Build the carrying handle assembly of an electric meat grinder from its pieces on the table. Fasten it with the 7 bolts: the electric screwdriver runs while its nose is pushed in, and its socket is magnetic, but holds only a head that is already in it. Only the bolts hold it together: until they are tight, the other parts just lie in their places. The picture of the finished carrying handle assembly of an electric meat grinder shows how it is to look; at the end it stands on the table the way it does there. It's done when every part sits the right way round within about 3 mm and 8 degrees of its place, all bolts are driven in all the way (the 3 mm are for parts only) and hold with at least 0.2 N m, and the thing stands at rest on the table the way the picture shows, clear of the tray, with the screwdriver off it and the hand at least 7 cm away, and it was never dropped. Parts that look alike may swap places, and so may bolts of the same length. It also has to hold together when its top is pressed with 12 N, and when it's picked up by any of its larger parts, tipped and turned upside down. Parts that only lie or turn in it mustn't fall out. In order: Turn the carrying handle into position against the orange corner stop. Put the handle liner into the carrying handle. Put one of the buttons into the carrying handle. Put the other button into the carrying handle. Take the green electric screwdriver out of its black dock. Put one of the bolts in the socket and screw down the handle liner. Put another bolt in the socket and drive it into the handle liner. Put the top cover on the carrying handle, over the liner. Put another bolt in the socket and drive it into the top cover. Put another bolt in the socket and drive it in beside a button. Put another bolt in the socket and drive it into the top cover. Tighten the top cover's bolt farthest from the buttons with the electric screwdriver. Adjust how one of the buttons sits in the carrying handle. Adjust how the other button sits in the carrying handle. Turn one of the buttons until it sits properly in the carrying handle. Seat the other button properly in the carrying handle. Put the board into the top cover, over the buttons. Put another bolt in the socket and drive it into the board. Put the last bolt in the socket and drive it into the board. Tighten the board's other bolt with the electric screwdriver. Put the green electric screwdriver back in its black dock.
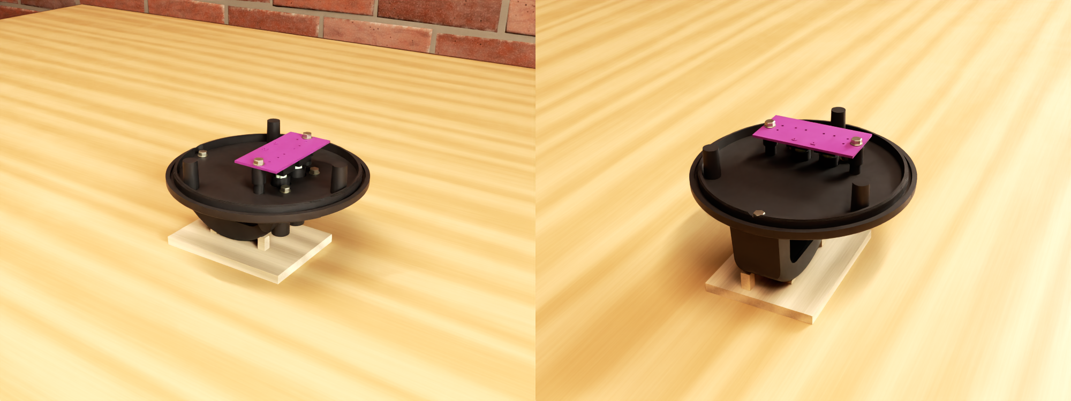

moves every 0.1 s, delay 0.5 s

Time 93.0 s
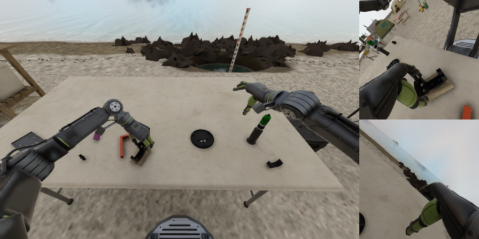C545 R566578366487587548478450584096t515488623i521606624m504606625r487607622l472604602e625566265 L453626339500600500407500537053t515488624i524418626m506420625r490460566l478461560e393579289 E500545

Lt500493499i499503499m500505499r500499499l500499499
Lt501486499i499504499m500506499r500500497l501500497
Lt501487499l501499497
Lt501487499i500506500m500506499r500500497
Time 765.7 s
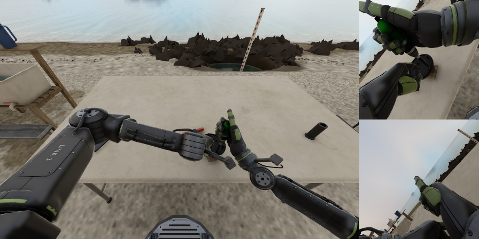C544 R526583330407481532536482592000t565595580i522545580m505536570r489533567l471547576e617596243 L522618320500600500450500413000t533422594i529390621m506459564r490462559l478462554e434566314 E500545

hold
hold
R499500500
hold
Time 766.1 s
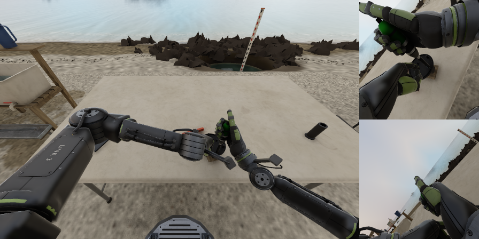C544 R526584330407481532536482592000t565595580i522545580m505536570r489533567l471547576e617596243 L522618320500600500450500413000t533422594i529390621m506459564r490462559l478462554e434566314 E500545

R499498499
hold
hold
hold
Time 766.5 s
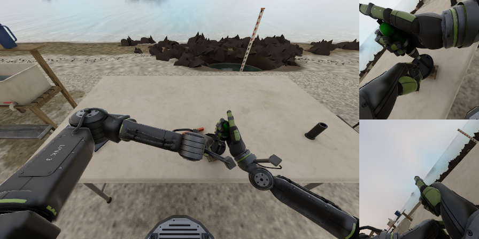C544 R526584330407481532536482592000t565595580i522545580m505536570r489533567l471547576e617596243 L522618320500600500450500413000t533422594i529390621m506459564r490462559l478462554e434566314 E500545

hold
hold
hold
R499498499
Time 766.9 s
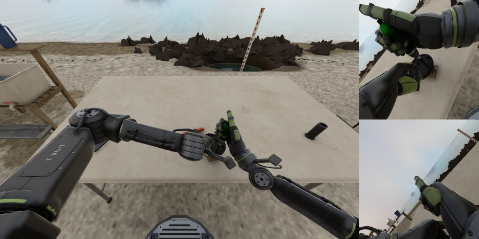C544 R526584330407481532536482592000t565595580i522545580m505536570r489533567l471547576e617596243 L522618320500600500450500413000t533422594i529390621m506459564r490462559l478462554e434566314 E500545

R499497499
R499496499
hold
hold
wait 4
